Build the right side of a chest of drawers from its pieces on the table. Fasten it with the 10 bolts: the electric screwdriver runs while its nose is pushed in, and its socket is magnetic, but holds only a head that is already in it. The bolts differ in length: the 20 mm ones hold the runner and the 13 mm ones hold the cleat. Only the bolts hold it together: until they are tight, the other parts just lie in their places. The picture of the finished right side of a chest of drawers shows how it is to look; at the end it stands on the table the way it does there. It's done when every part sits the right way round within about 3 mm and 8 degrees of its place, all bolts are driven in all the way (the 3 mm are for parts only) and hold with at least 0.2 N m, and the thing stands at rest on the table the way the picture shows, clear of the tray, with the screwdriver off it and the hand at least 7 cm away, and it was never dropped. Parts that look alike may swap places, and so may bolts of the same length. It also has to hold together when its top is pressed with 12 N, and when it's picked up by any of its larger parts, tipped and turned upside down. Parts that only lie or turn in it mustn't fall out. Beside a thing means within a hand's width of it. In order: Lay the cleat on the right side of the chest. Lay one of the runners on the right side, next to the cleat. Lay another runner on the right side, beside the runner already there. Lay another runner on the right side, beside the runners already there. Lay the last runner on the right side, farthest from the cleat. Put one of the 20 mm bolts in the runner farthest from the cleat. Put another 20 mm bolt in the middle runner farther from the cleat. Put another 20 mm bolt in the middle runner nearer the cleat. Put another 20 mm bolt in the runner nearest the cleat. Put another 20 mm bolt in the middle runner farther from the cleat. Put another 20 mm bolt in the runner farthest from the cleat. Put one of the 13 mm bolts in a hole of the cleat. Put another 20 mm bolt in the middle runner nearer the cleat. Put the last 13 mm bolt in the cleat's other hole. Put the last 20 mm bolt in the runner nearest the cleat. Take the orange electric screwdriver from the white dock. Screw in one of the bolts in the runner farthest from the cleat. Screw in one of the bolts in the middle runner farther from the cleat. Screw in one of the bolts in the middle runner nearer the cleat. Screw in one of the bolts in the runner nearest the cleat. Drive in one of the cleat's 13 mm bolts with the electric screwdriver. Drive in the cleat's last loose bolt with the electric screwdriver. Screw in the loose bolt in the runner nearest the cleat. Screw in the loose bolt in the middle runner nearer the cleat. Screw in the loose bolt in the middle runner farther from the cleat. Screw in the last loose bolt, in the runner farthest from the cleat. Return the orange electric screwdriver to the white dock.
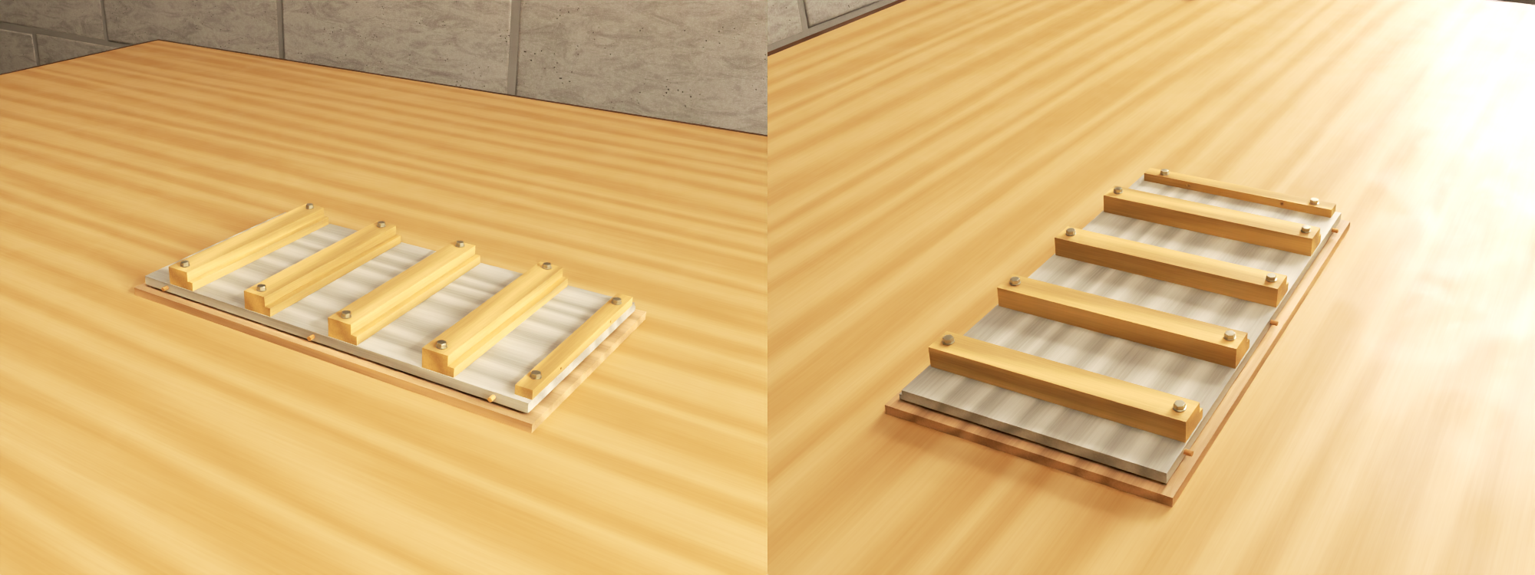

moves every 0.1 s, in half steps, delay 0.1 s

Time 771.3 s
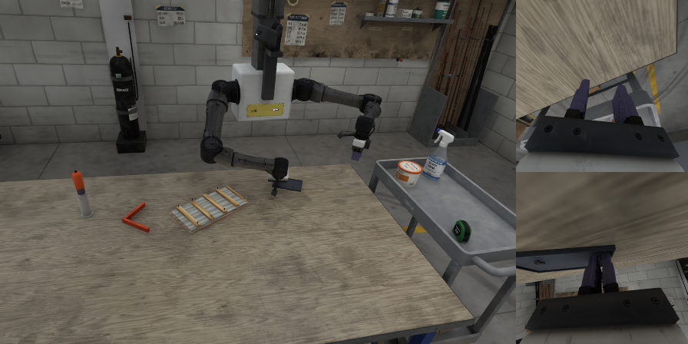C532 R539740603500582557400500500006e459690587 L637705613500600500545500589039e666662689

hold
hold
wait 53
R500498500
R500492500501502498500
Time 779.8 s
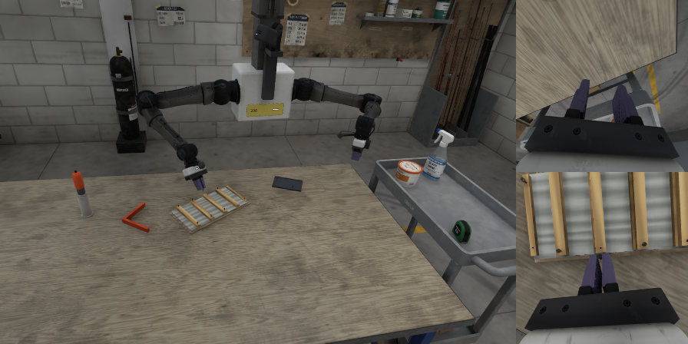C532 R450732567540581457432495427006e376659635 L637705613500600500545500589039e666661689

hold
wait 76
R501500498
R503502495
R509506489
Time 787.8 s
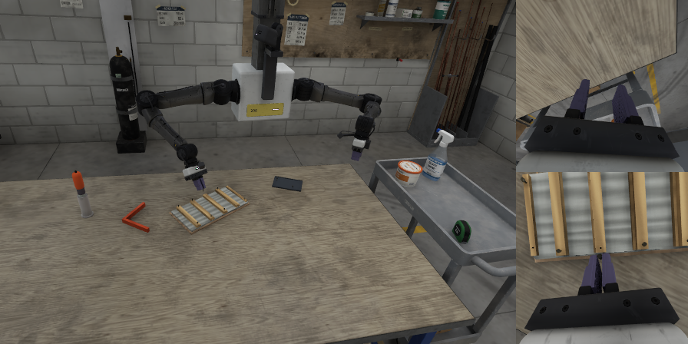C532 R450732567540581457432495427006e376659635 L637705613500600500545500589039e666661689

R513508487499500502500
R512508488
R508506491
R504504493
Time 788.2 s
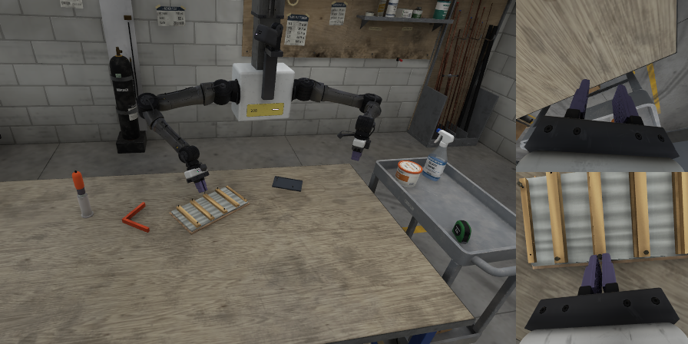C532 R452734564539581457432494427006e378661632 L637705613500600500545500589039e666661689

R501504498
R500506500
hold
hold
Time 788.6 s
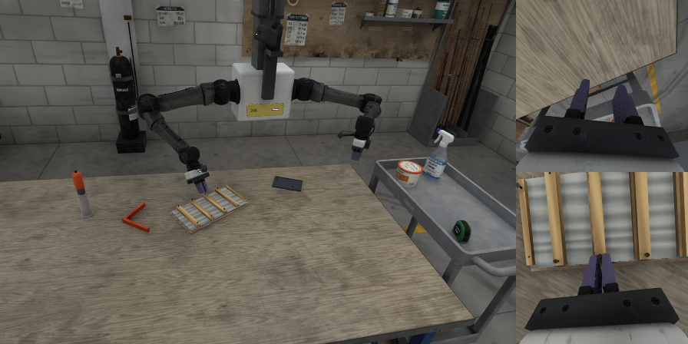C532 R452735564540581457432494427006e378662632 L637705613500600500545500589039e666661689

R503504499500500500500
hold
R503504499
R503504499
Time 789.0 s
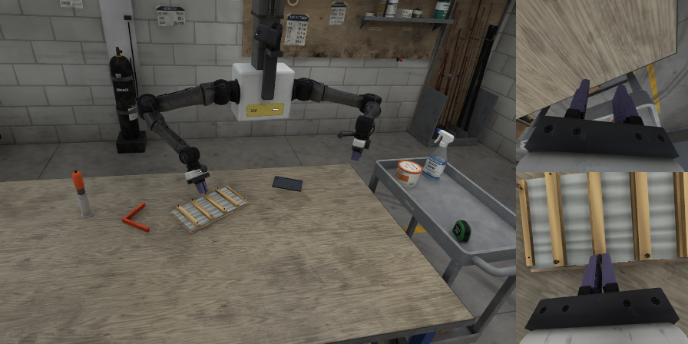C532 R453735564540581457432494427006e378662631 L637705613500600500545500589039e666661689

R502500497
R502500497
R501500498494500494500
R500502500487500487500
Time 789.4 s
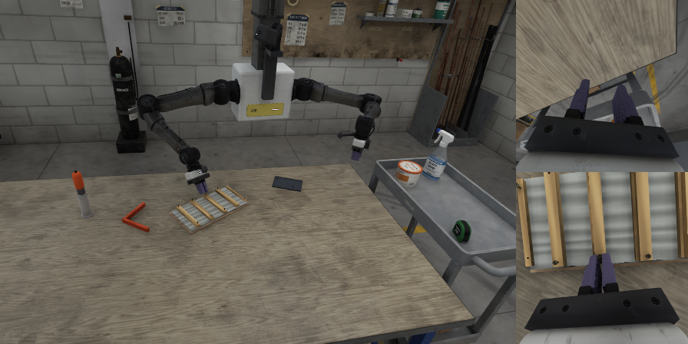C532 R453735564541580456432494427006e378662632 L637705613500600500545500589039e666661689

hold
R500502500496500495500
hold
R500500500
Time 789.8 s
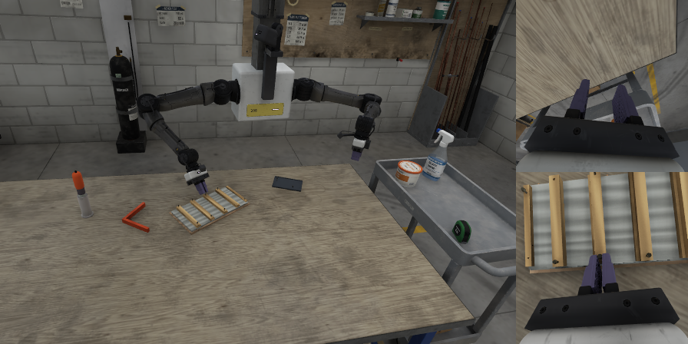C532 R453736564545575452432494427006e377662633 L637705613500600500545500589039e666661689

hold
hold
hold
hold
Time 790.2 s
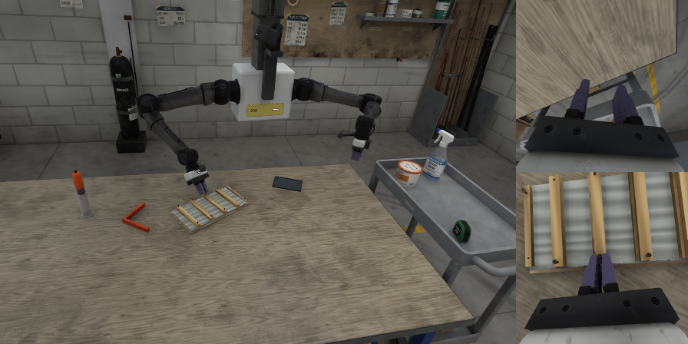C532 R453736564545575452432494427006e377662633 L637705613500600500545500589039e666661689

hold
hold
hold
hold
hold
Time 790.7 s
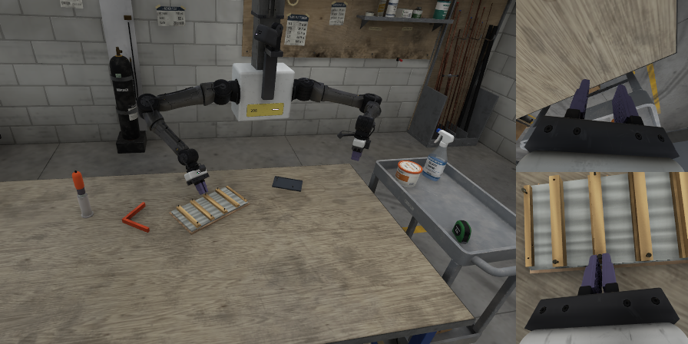C532 R453736564545575452432494427006e377662633 L637705613500600500545500589039e666661689

hold
hold
hold
hold
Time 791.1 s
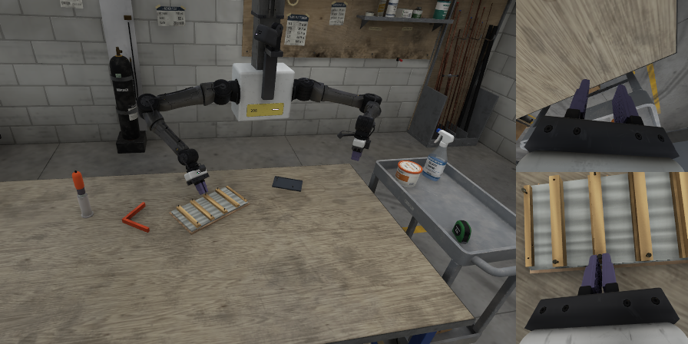C532 R453736564545575452432494427006e377662633 L637705613500600500545500589039e666661689

hold
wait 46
L498500499500504500500
R500500500497500498500 L494502499502512501500
R500500500493500496500 L485504498504524505500
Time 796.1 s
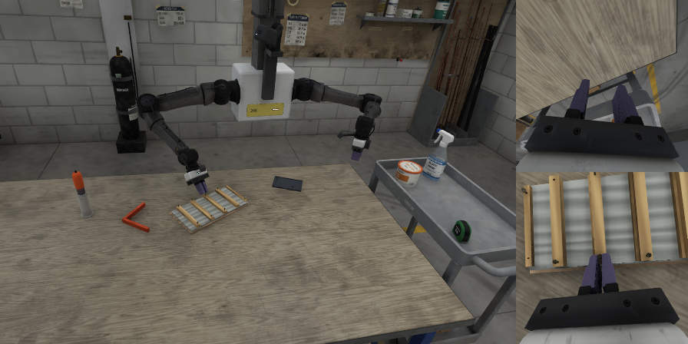C532 R453736564545575452432494427006e377662633 L637705613500600500547500588039e666662689

R500502500489500491500 L474508496506542509500
R500502500488500488500 L464512494507558511475
R501504498488500488500 L456514492508570514500
R500504500489500491500 L454514491509576517500
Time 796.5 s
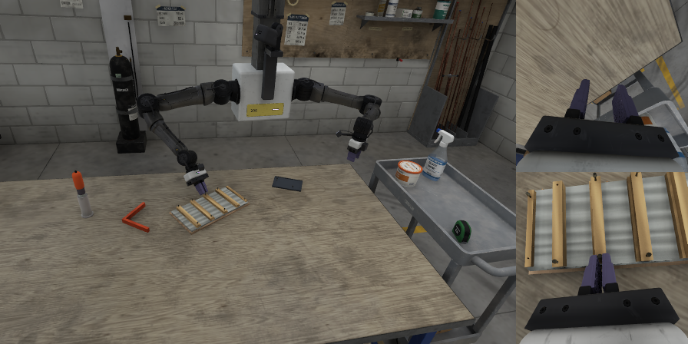C532 R453736564549568446431493428006e377662634 L631707612494600506574501567039e665664683

R502506501 L453514493509578517500
R502506501 L453514493507578519500
R501504498499498497500 L452514494507578519500e485510458
R501502498499498497505 L453514493506576520500
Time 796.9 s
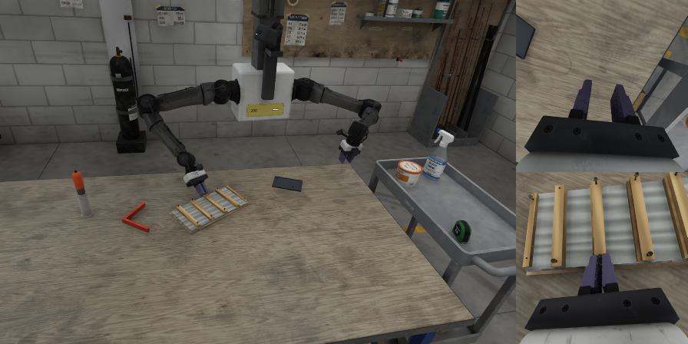C532 R453737564552565444431492428006e377663635 L621710610488598517598510516024e662667675

R502500501500500500500 L453514493504576521500
R502500501500500500507 L453514493504576524500
R502500501500500500500 L453514493504576524500
R500500500500500500505 L451514492503576525500
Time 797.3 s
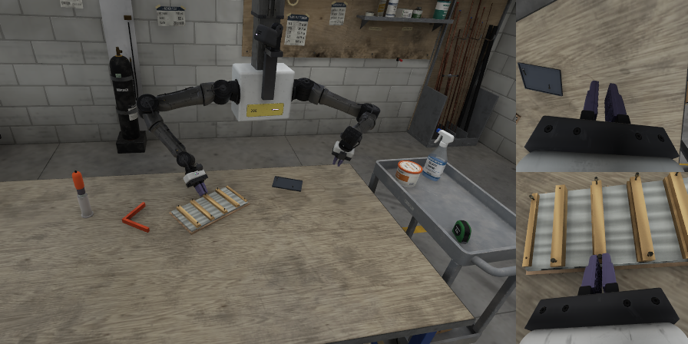C532 R453737564552564444432493427013e377663635 L610713609485595528589526462014e657671665

R501498498 L451514492502574527500
R500494500 L451514492504574528500e471514455
R500490500 L450516493504574528500e470506454
R500488500 L450516493503574530500e470496454
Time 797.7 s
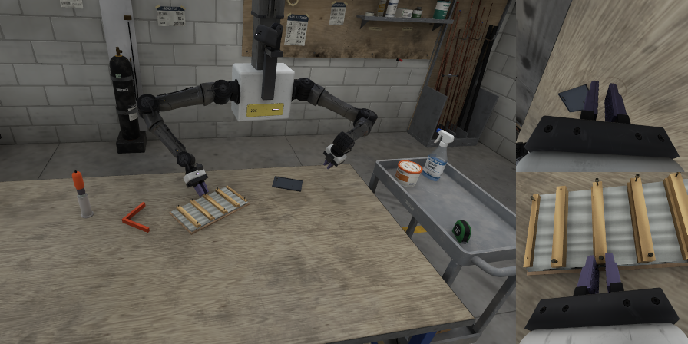C532 R453736564552564444432493427014e376663635 L600716607485591539550541424014e651674656

R500488500 L451516492502572532500e470494454
R500492500 L452516490504572533500e468490453
L452514490504572533500
L452514490504572535500e461494453
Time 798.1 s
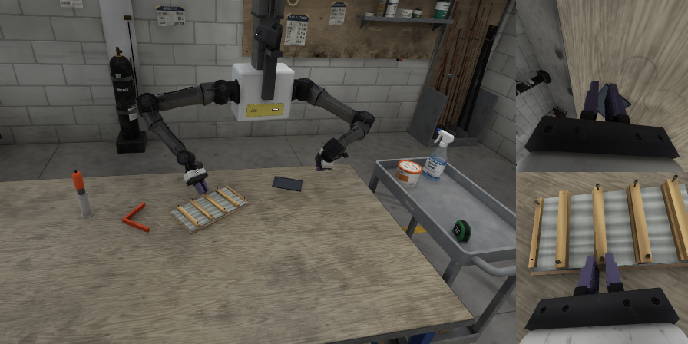C532 R453734564552564444432493427014e376662635 L589719605488586549494548413014e644673646

L449516492505572538500e458496454
L450514491505570538500e456490453
L448516490505570538500e451498454
L448518490506570541500e448492455
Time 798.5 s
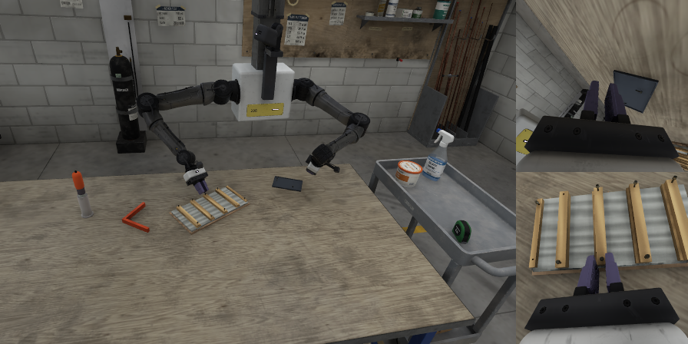C532 R453734564552564444432492427014e376662635 L579723603493582557439542433014e634672636

L446518488506570541500
L448518490506568541500e443494459
L449520492508566540500
L454518491508560537500e447502468
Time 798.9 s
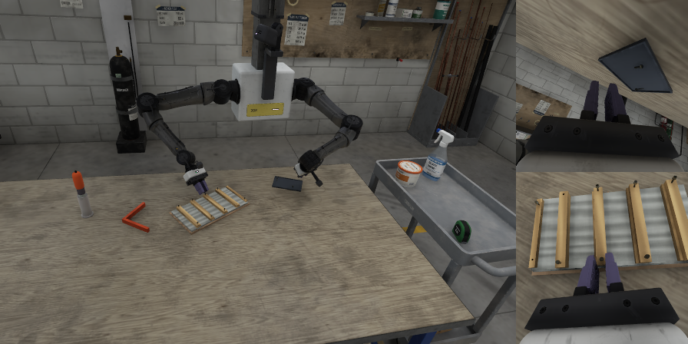C532 R453734564552564444432492427014e376661635 L567727601500578563405520475014e622671627

L462522493507548530500e454496472
L475518494504534521500
L488516497502518513500
L496512500501508505500
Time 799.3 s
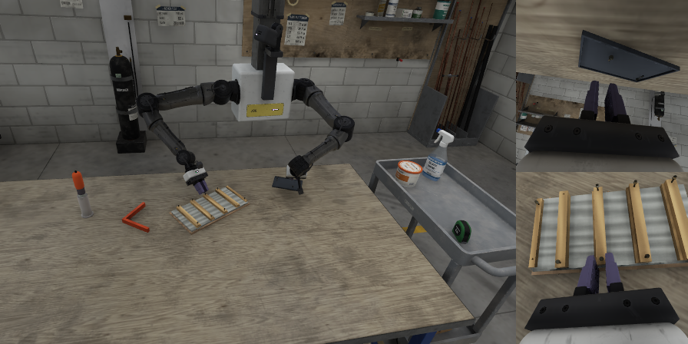C532 R453734564552564444432492427014e376662635 L560731600506576565400501507014e615672623

hold
hold
L500500500
hold
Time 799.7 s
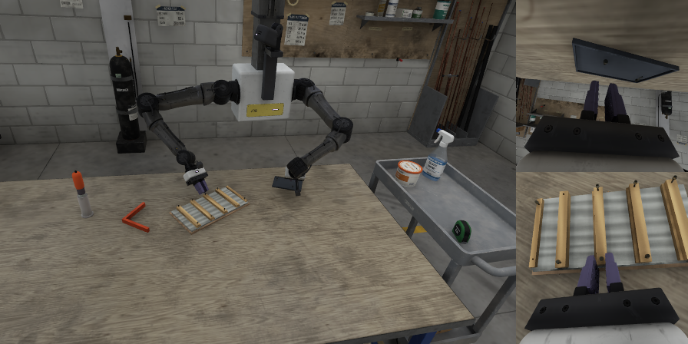C532 R453734564552564444432492427014e376662635 L560732600506575566400500509014e614673623

hold
hold
hold
hold
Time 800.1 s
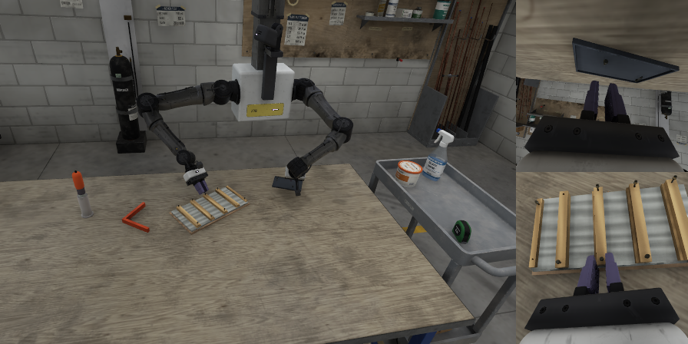C532 R453734564552564444432492427014e376662635 L560732600506575565400500509014e614673623

hold
hold
hold
hold
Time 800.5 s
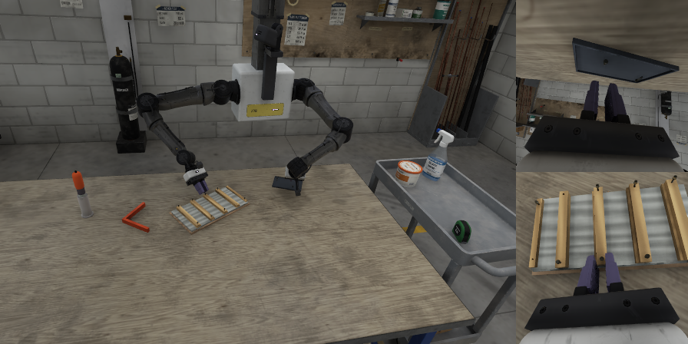C532 R453734564552564444432492427014e376662635 L560732600506575565400500509014e614673623

hold
hold
hold
hold
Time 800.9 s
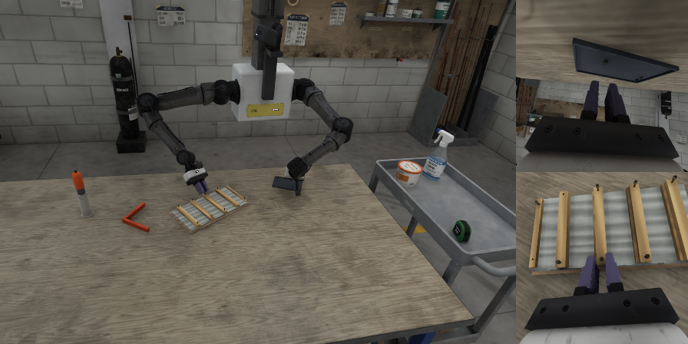C532 R453734564552564444432492427014e376662635 L560732600506575565400500509014e614673623

hold
hold
hold
hold
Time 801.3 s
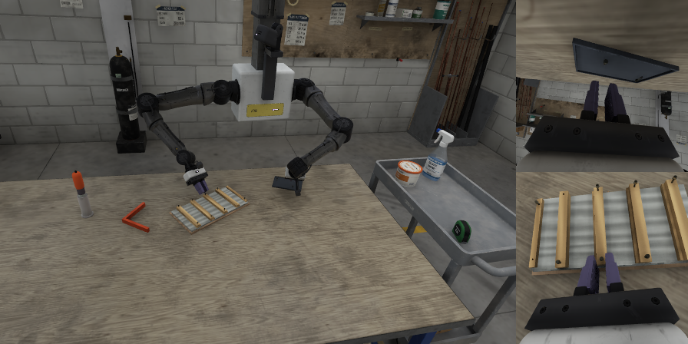C532 R453734564552564444432492427014e376662635 L560732600506575565400500509014e614673623

hold
hold
hold
hold
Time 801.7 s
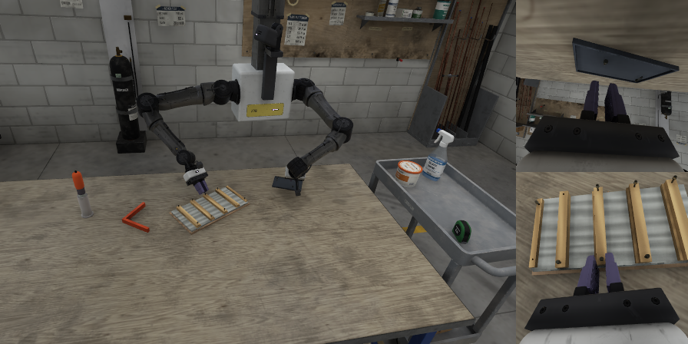C532 R453734564552564444432492427014e376662635 L560732600506575565400500509014e614673623

hold
hold
hold
hold
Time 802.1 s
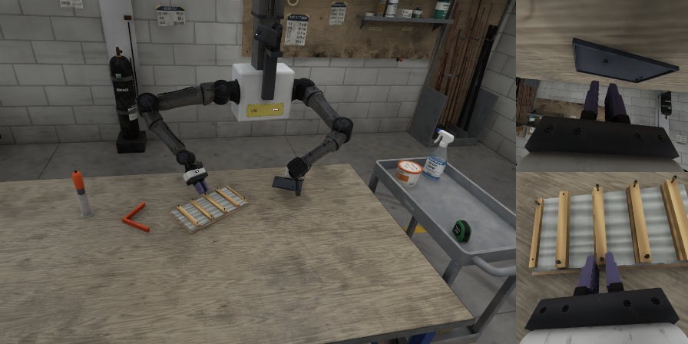C532 R453734564552564444432492427014e376662635 L560732600506575565400500509014e614673623

hold
hold
hold
hold
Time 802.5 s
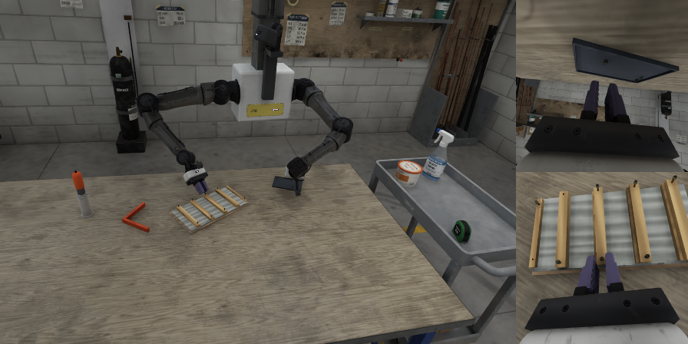C532 R453734564552564444432492427014e376662635 L560732600506575565400500509014e614673623

hold
hold
hold
hold
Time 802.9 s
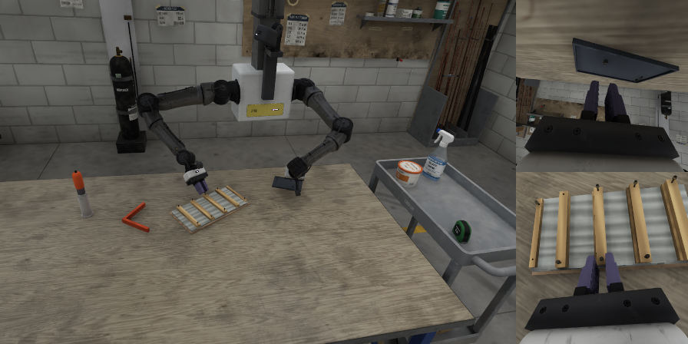C532 R453734564552564444432492427014e376662635 L560732600506575565400500509014e614673623

hold
hold
hold
hold
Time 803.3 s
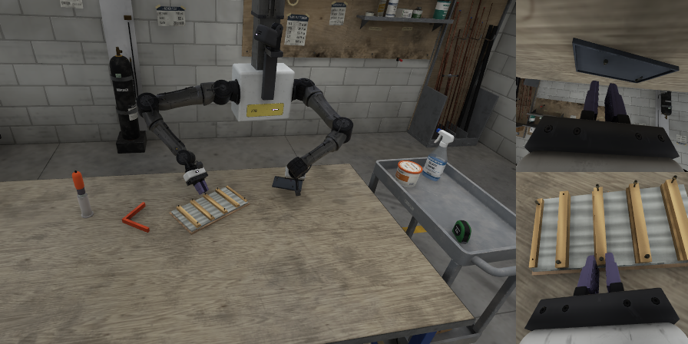C532 R453734564552564444432492427014e376662635 L560732600506575565400500509014e614673623

hold
hold
hold
hold
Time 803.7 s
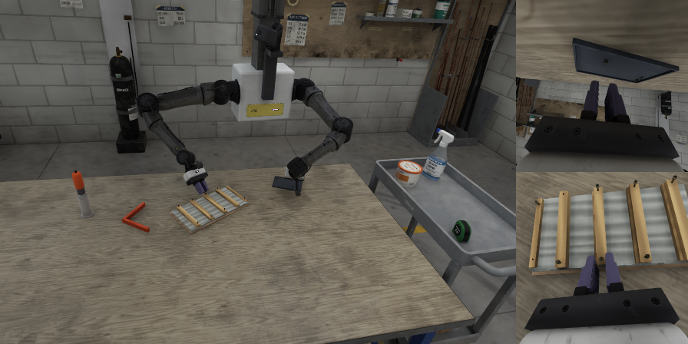C532 R453734564552564444432492427014e376662635 L560732600506575565400500509014e614673623

hold
hold
hold
hold
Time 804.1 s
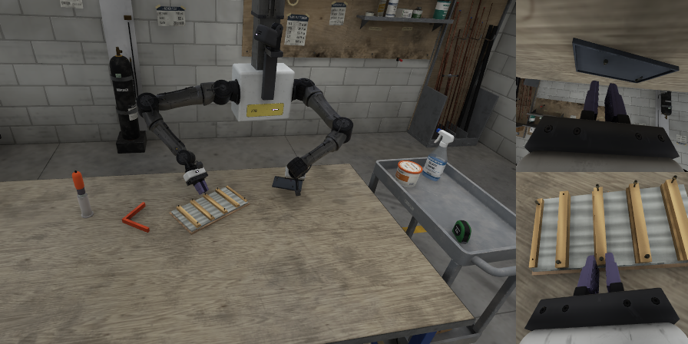C532 R453734564552564444432492427014e376662635 L560732600506575565400500509014e614673623

hold
hold
hold
hold
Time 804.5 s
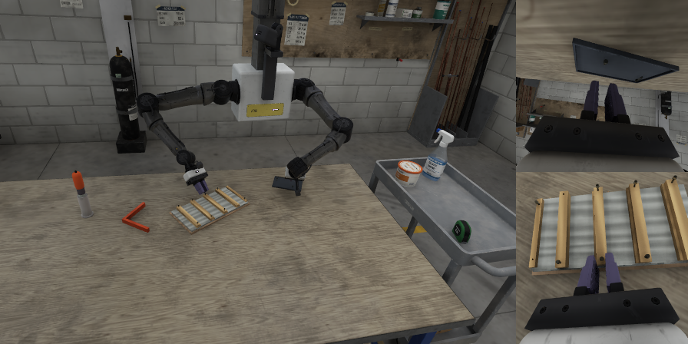C532 R453734564552564444432492427014e376662635 L560732600506575565400500509014e614673623

hold
hold
hold
hold
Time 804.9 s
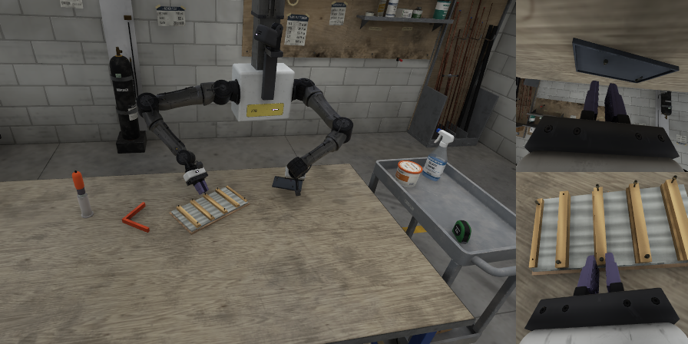C532 R453734564552564444432492427014e376662635 L560732600506575565400500509014e614673623

hold
hold
hold
hold
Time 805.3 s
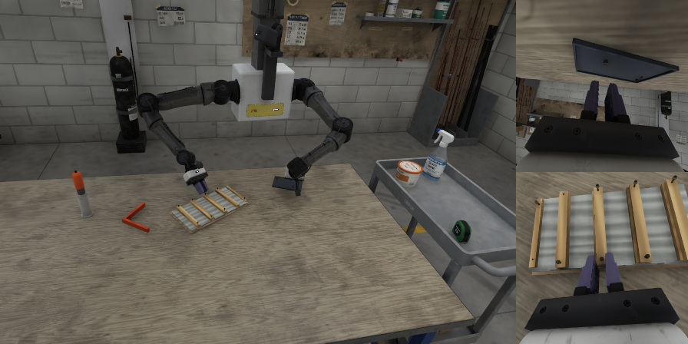C532 R453734564552564444432492427014e376662635 L560732600506575565400500509014e614673623

hold
hold
hold
hold
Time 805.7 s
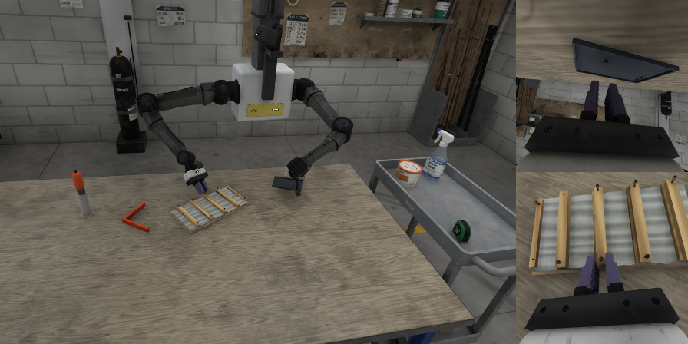C532 R453734564552564444432492427014e376662635 L560732600506575565400500509014e614673623

hold
hold
hold
hold
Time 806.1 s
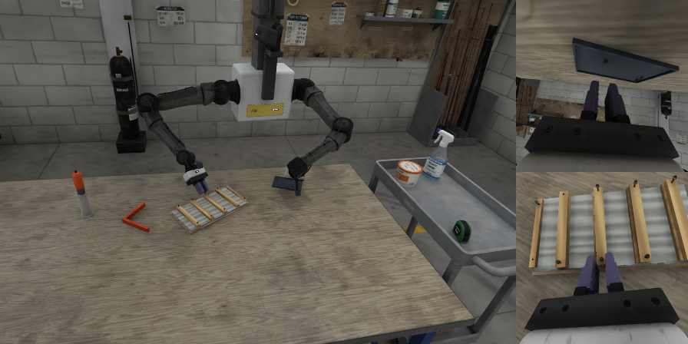C532 R453734564552564444432492427014e376662635 L560732600506575565400500509014e614673623

hold
hold
hold
hold
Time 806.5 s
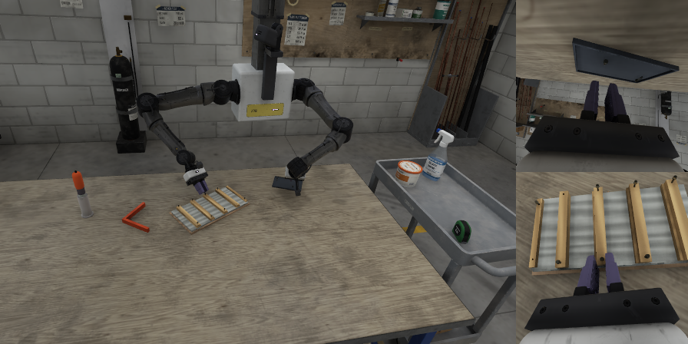C532 R453734564552564444432492427014e376662635 L560732600506575565400500509014e614673623

hold
hold
hold
hold
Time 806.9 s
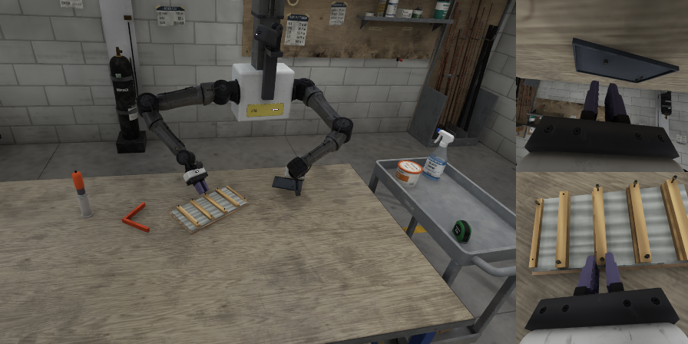C532 R453734564552564444432492427014e376662635 L560732600506575565400500509014e614673623

hold
hold
hold
hold
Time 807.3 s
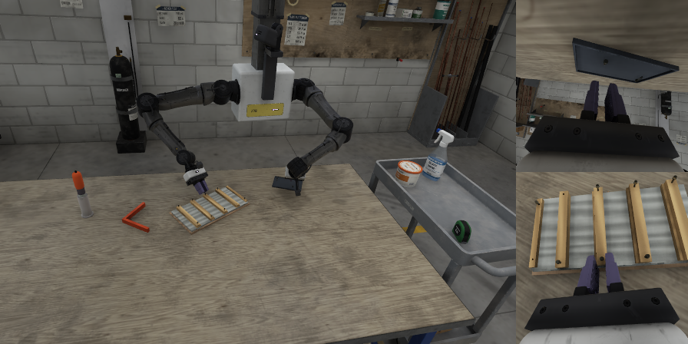C532 R453734564552564444432492427014e376662635 L560732600506575565400500509014e614673623

hold
hold
hold
hold
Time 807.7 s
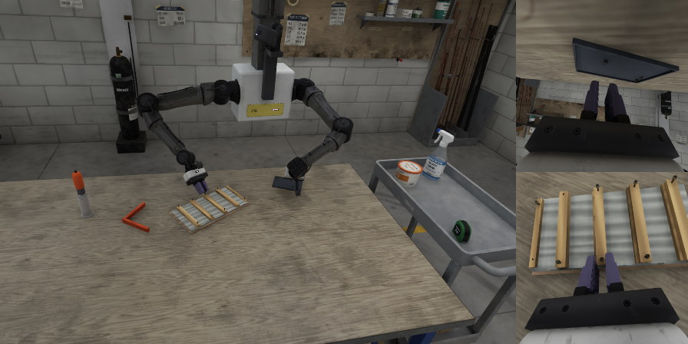C532 R453734564552564444432492427014e376662635 L560732600506575565400500509014e614673623

L500502500
L500508500
L500514500
L503520499
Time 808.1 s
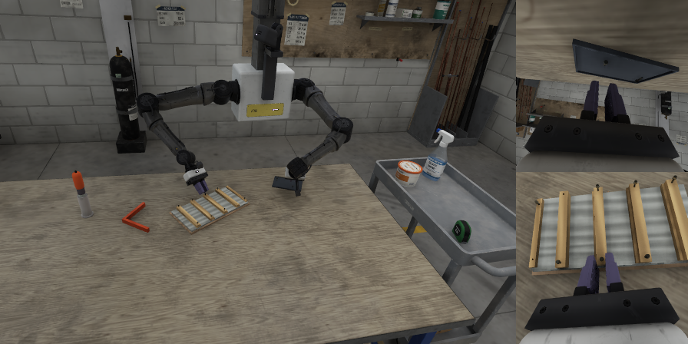C532 R453734564552564444432492427014e376662635 L560733600506575565400500509014e614674623

L503524499
L503524499
L501520498
L500516500e496502500
